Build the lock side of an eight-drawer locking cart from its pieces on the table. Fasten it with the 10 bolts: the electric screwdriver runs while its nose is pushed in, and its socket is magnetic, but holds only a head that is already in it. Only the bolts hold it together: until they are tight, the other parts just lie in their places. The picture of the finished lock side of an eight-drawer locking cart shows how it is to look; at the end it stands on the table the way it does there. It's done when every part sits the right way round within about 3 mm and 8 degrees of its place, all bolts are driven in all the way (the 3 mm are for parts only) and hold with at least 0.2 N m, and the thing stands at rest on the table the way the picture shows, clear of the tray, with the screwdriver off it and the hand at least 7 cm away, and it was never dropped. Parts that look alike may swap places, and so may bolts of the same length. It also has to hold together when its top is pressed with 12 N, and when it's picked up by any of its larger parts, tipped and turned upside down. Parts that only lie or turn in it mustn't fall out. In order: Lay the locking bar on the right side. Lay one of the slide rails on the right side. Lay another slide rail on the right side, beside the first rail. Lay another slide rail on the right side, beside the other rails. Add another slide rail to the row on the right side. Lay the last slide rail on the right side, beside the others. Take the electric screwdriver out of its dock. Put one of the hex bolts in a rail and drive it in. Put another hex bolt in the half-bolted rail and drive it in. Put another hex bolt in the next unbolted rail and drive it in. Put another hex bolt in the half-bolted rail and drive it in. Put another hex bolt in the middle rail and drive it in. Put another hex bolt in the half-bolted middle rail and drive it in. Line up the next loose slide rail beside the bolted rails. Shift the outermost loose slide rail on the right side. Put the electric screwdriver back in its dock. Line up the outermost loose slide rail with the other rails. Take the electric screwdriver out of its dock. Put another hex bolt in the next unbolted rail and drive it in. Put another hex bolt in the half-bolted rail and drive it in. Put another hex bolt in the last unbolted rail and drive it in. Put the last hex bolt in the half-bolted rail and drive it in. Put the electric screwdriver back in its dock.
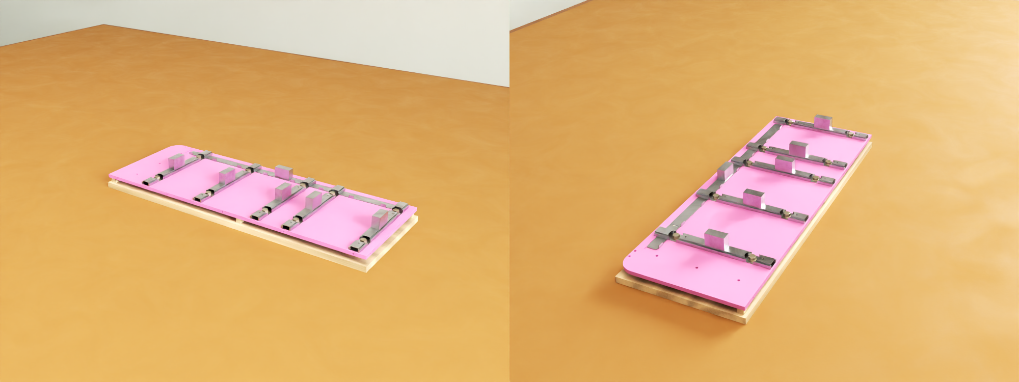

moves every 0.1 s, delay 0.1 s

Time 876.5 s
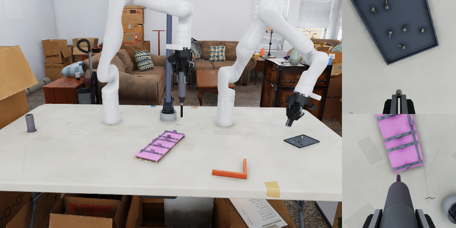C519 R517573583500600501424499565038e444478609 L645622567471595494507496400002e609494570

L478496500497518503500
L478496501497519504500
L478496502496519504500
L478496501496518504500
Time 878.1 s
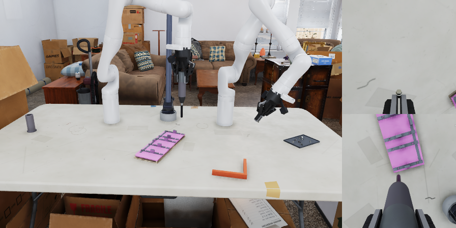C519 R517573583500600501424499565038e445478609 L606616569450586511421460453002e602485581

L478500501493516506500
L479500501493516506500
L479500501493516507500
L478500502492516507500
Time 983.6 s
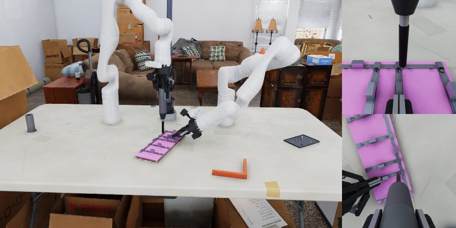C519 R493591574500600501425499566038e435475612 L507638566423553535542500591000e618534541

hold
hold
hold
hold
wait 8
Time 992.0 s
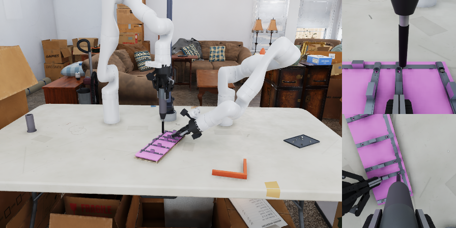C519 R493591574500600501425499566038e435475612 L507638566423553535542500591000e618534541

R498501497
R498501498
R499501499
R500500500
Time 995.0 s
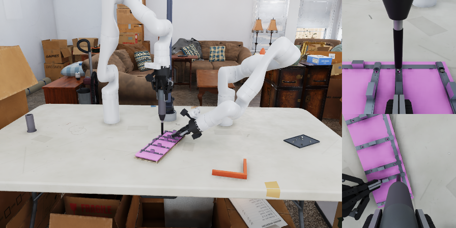C519 R493592573500600501425499566038e436475611 L507638566423553535542500591000e618534541

R500503501
R499503501
R499503500
R499503500
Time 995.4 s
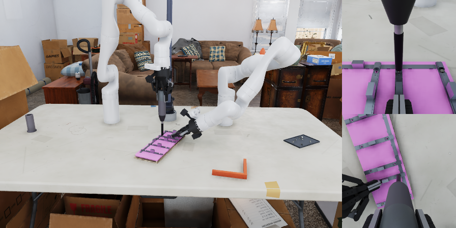C519 R492594573500600501425499566038e436475611 L507638566423553535542500591000e618534541

R500501500
hold
hold
hold
hold
hold
R500501500
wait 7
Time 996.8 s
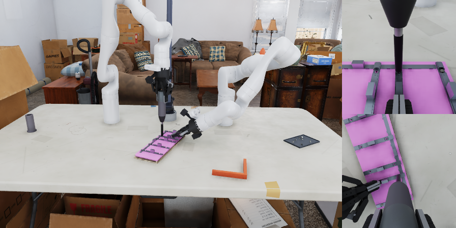C519 R492594573500600501425499566038e436475611 L507638566423553535542500591000e618534541

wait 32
R500500500
R500500499
hold
R501500498
hold
hold
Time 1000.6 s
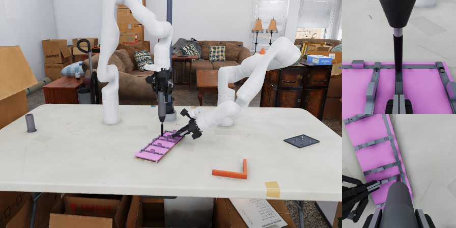C519 R493594572500600501425499566038e436476610 L507638566423553535542500591000e618534541

R500499501
hold
hold
R500499500
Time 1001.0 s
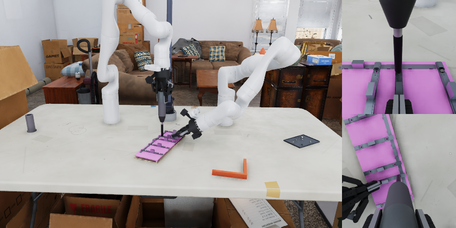C519 R492594573500600501425499566038e436476611 L507638566423553535542500591000e618534541

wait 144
R500501500
R500502500
R500504500
R500506500
hold
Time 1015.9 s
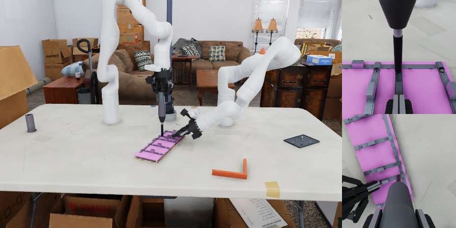C519 R493595573500600501425499566038e437476610 L507638566423553535542500591000e618534541

hold
R499503501
hold
hold
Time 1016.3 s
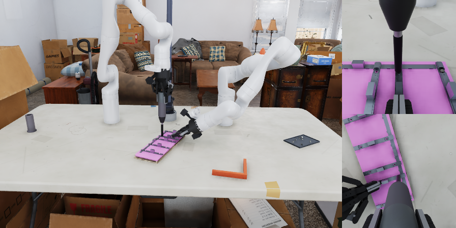C519 R493595573499600501425499566038e437476610 L507638566423553535542500591000e618534541

R500504500
hold
hold
hold
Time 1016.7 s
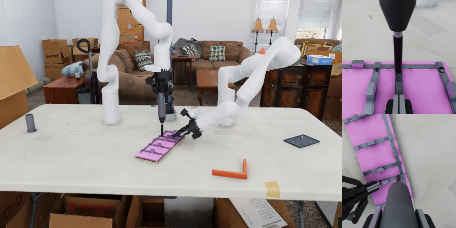C519 R493595573500600501425499566038e437476610 L507638566423553535542500591000e618534541

hold
R500504500
hold
hold
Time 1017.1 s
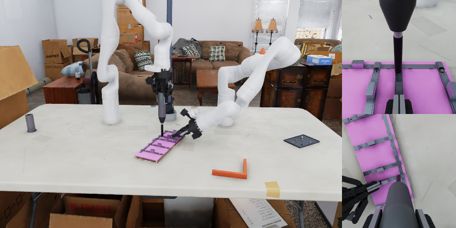C519 R493595573500600501425499566038e437476610 L507638566423553535542500591000e618534541

hold
hold
R499504501
hold
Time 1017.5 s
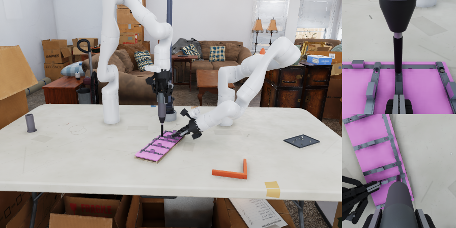C519 R493595573499600501425499566038e437476610 L507638566423553535542500591000e618534541

R499504500
R500504500
hold
R499504500 L501507498
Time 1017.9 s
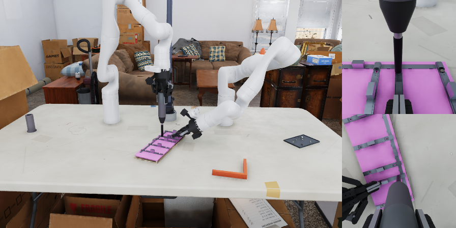C519 R493596573500600501425499566038e437476610 L507638566423553535542500591000e618534541

R499505500
hold
hold
hold
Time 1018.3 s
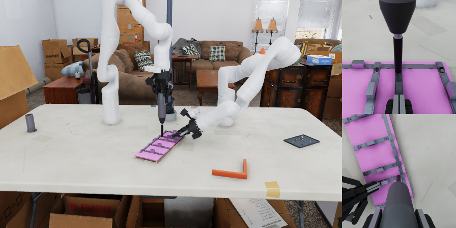C519 R492596573500600501425499566038e437476610 L507638566423553535542500591000e618534541

hold
hold
hold
hold
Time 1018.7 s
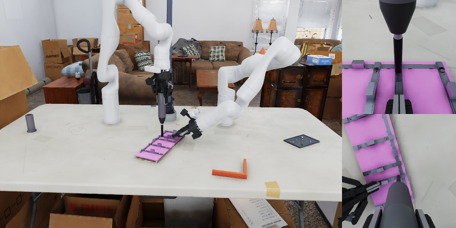C519 R492596573500600501425499566038e437476610 L507638566423553535542500591000e618534541

hold
hold
hold
hold
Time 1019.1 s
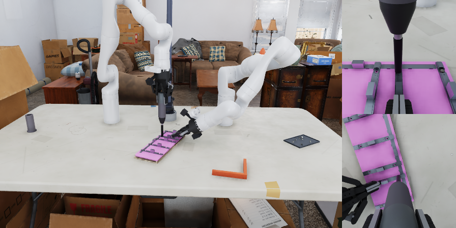C519 R492596573500600501424499566038e437476610 L507638566423553535542500591000e618534541

hold
hold
hold
hold
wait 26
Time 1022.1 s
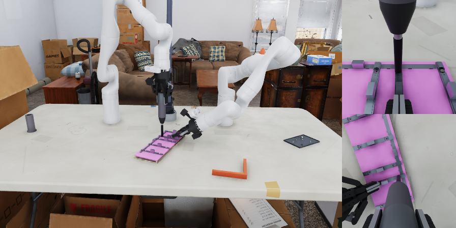C519 R492596573500600501425499566038e437476610 L507638566423553535542500591000e618534541

hold
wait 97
R499503500
R499500500
R499497501
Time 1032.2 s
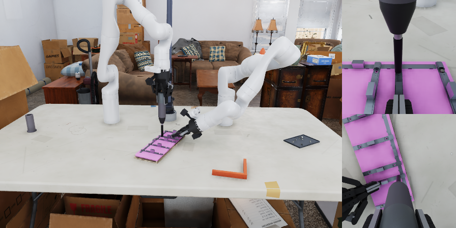C519 R492596573500600501425499566038e437476610 L507638566423553535542500591000e618534541

R499495501
R500494501
R501490500
R501487501 L501506498499499499509
